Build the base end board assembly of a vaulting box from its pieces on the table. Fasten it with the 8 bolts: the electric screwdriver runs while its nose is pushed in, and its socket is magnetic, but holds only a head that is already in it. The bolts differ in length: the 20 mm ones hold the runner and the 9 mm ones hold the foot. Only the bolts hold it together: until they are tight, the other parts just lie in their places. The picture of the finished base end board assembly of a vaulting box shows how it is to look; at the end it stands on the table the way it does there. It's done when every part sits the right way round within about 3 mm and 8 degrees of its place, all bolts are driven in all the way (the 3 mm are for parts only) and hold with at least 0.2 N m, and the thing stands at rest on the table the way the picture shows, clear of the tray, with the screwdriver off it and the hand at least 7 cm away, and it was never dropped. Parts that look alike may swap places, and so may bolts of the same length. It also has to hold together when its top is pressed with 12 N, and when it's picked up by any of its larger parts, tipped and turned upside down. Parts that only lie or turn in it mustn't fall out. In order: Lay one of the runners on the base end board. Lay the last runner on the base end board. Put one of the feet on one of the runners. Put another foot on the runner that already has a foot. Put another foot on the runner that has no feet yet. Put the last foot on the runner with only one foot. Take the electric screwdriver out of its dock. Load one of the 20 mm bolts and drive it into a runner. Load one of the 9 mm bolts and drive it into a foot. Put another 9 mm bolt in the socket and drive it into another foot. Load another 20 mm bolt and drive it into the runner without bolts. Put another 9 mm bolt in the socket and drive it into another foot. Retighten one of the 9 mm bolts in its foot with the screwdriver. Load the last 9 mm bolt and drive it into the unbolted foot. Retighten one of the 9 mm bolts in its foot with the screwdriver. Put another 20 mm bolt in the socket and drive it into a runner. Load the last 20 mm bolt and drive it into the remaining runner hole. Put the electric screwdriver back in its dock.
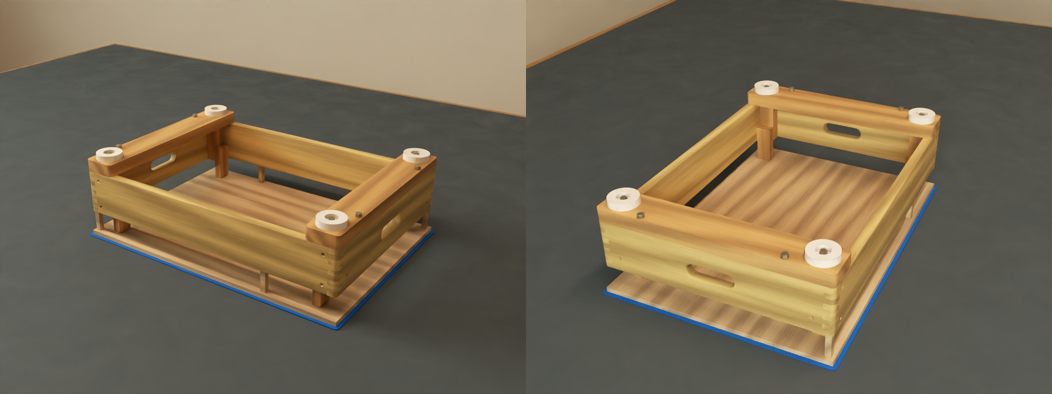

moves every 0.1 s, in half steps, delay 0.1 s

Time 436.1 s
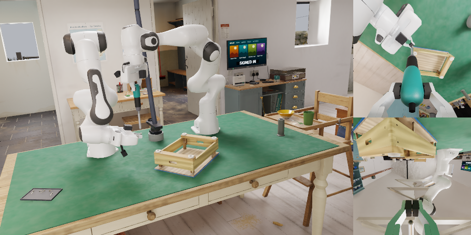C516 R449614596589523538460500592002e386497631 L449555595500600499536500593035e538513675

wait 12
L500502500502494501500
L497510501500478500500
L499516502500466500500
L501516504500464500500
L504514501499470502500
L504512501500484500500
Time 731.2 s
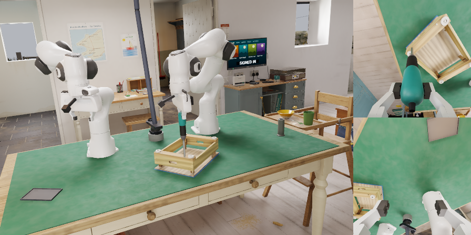C516 R390581567500600499407501536078e327515668 L502586570501600500475500597035e557514674

hold
L501512503
hold
hold
hold
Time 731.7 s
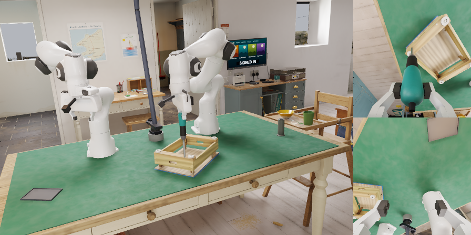C516 R390581567500600499407501536078e327515668 L502586570501600500475500597035e557514674

hold
hold
hold
hold
hold
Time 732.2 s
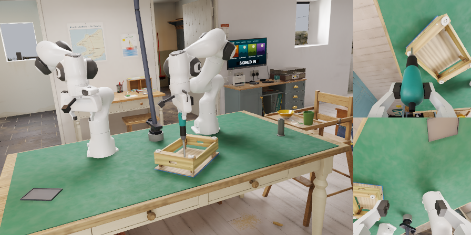C516 R390581567500600499407501536078e327515668 L502586570501600500475500597035e557514674

hold
hold
hold
hold
hold
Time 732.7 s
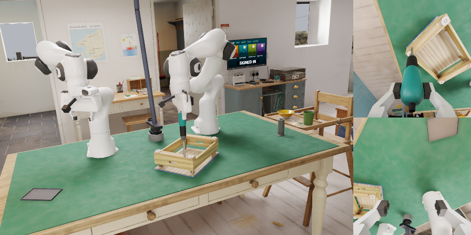C516 R390581567500600499407501536078e327515668 L502586570501600500475500597035e557514674

hold
hold
hold
hold
hold
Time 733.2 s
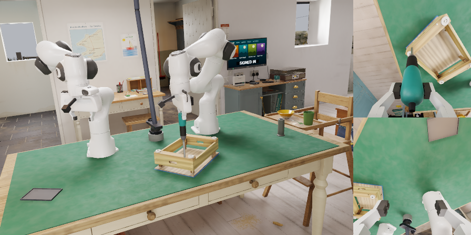C516 R390581567500600499407501536078e327515668 L502586570501600500475500597035e557514674

hold
hold
hold
hold
hold
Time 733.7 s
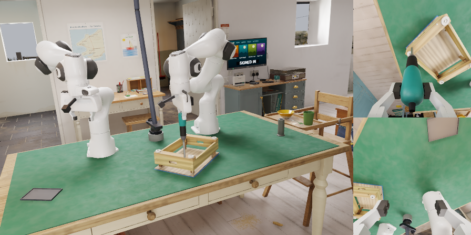C516 R390581567500600499407501536078e327515668 L502586570501600500475501597035e557514674

hold
hold
hold
L500508500500502500500
hold
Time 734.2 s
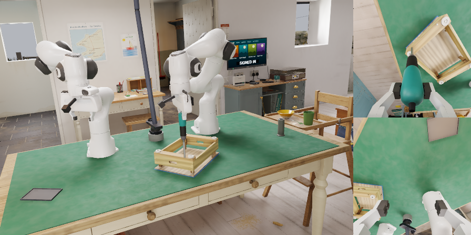C516 R390581567500600499407501536078e327515668 L502586570501600500475500597035e557514674

hold
hold
hold
hold
hold
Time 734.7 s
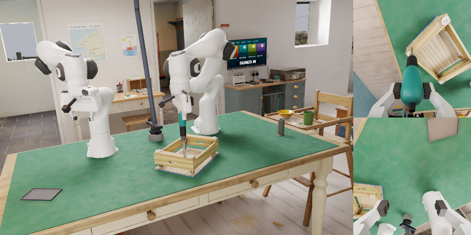C516 R390581567500600499407501536078e327515668 L502586570501600500475500597035e557514674

hold
hold
hold
hold
hold
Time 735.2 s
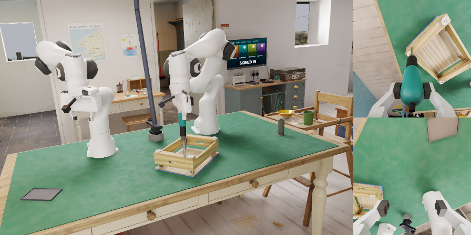C516 R390581567500600499407501536078e327515668 L502586570501600500475500597035e557514674

hold
hold
hold
hold
hold
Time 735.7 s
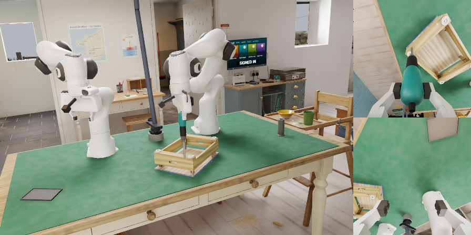C516 R390581567500600499407501536078e327515668 L502586570501600500475500597035e557514674

hold
hold
hold
hold
hold
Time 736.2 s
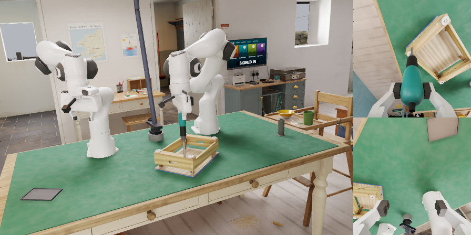C516 R390581567500600499407501536078e327515668 L502586570501600500475500597035e557514674

hold
hold
hold
hold
hold
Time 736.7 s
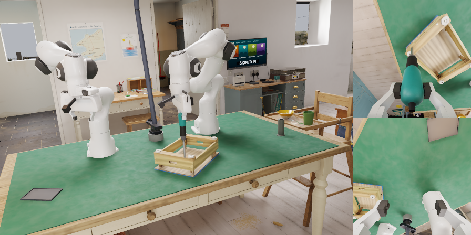C516 R390581567500600499407501536078e327515668 L502586570501600500475500597035e557514674

hold
hold
hold
hold
hold
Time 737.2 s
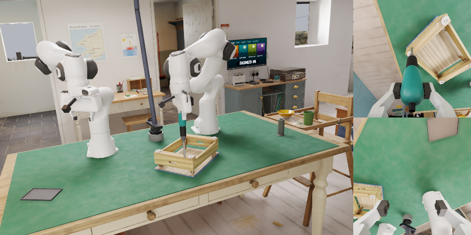C516 R390581567500600499407501536078e327515668 L502586570501600500475500597035e557514674

hold
hold
hold
hold
hold
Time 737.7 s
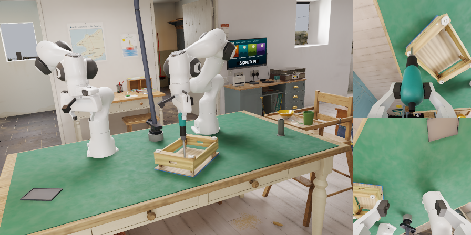C516 R390581567500600499407501536078e327515668 L502586570501600500475500597035e557514674

hold
hold
hold
hold
hold
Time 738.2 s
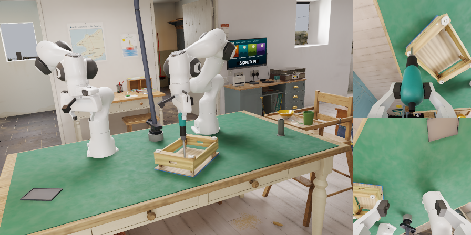C516 R390581567500600499407501536078e327515668 L502586570501600500475500597035e557514674

hold
hold
hold
hold
hold
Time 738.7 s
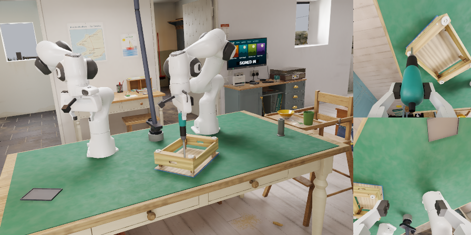C516 R390581567500600499407501536078e327515668 L502586570501600500475500597035e557514674

hold
hold
hold
hold
hold
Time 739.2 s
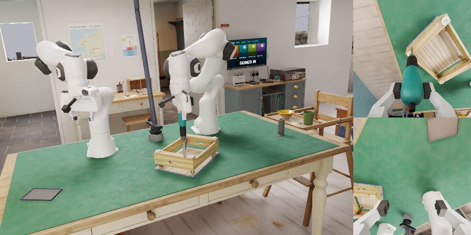C516 R390581567500600499407501536078e327515668 L502586570501600500475500597035e557514674

hold
hold
hold
hold
hold
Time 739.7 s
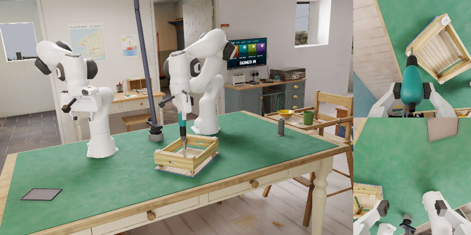C516 R390581567500600499407501536078e327515668 L502586570501600500475500597035e557514674

hold
hold
hold
hold
hold
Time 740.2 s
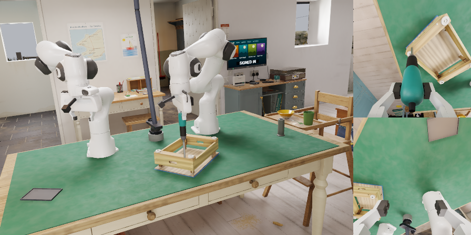C516 R390581567500600499407501536078e327515668 L502586570501600500475500597035e557514674

hold
hold
hold
hold
hold
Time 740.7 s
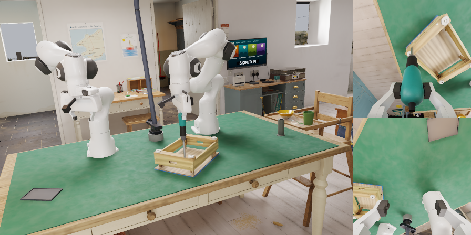C516 R390581567500600499407501536078e327515668 L502586570501600500475500597035e557514674

hold
hold
hold
hold
hold
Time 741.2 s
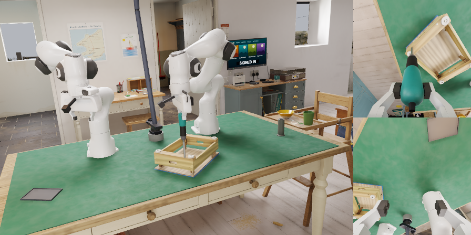C516 R390581567500600499407501536078e327515668 L502586570501600500475500597035e557514674

hold
hold
hold
hold
hold
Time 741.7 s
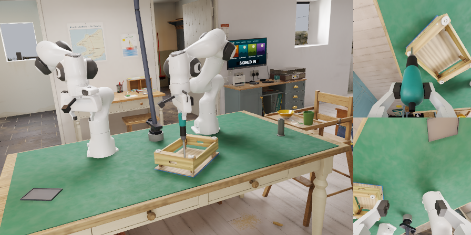C516 R390581567500600499407501536078e327515668 L502586570501600500475500597035e557514674

hold
hold
hold
hold
hold
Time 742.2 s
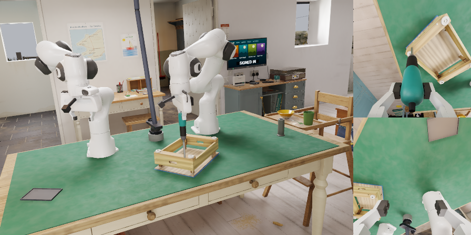C516 R390581567500600499407501536078e327515668 L502586570501600500475500597035e557514674

hold
hold
hold
hold
hold
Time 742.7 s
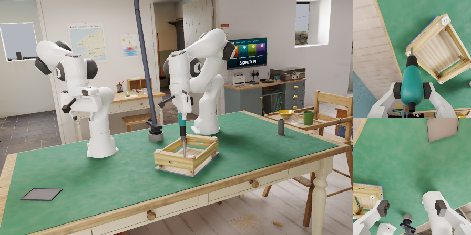C516 R390581567500600499407501536078e327515668 L502586570501600500475500597035e557514674

hold
hold
hold
hold
hold
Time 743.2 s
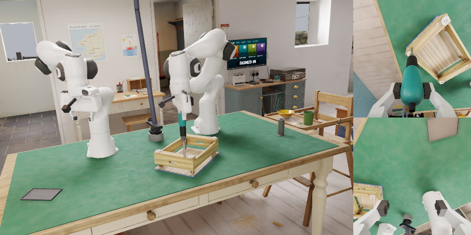C516 R390581567500600499407501536078e327515668 L502586570501600500475500597035e557514674

hold
hold
hold
hold
hold
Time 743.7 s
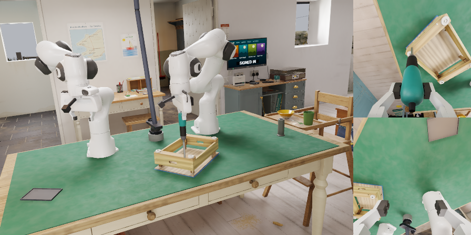C516 R390581567500600499407501536078e327515668 L502586570501600500475500597035e557514674

hold
hold
L502502501
L502496501
L500494500
